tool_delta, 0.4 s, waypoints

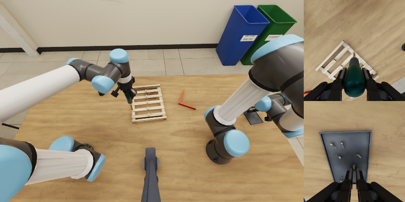R 704 815 431, -3 98 20, -99 0 -15, 7. L -140 638 446, -1 100 -1, -79 0 61, 37. Camera 850, 0 85 53, 100 0 0

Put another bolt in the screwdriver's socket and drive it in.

R501499503500500500501 L500500499500500500490
